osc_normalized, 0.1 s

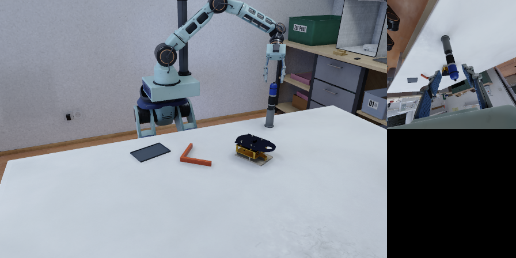R 324 474 230, 59 -38 -71, 57 82 2, 64. Base. Camera 1581 -430 663, -85 32 -43, 35 93 -1

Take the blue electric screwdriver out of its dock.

[0.006, -0.010, -0.040, -0.012, 0.001, 0.000, 0.08, 0.000, 0.000, 0.000]
